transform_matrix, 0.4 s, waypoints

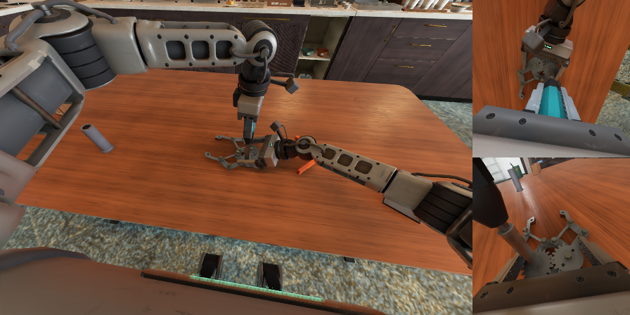R 494 26 793, 21 87 -45, 97 -24 0, 103. L 459 19 932, 1 0 -100, -99 13 -1, 30. Base. Head 8 52. Camera 112 10 1241, 61 8 -79, 14 -99 0
right matrix: 0.106 0.972 0.211 0.494 0.438 -0.236 0.867 0.026 0.893 0.001 -0.450 0.793; gripper: 0.103
left matrix: -0.125 -0.992 0.007 0.459 -0.992 0.125 0.003 0.019 -0.004 -0.007 -1.000 0.932; gripper: 0.030
base: 0.000 0.000 0.000
head: 0.138 0.908

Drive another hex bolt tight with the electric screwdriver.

right matrix: 0.117 0.973 0.200 0.491 0.473 -0.231 0.850 0.023 0.873 -0.005 -0.487 0.774
left matrix: -0.126 -0.992 0.001 0.460 -0.992 0.126 0.001 0.019 -0.001 -0.001 -1.000 0.926; gripper: 0.020
head: 0.138 0.907
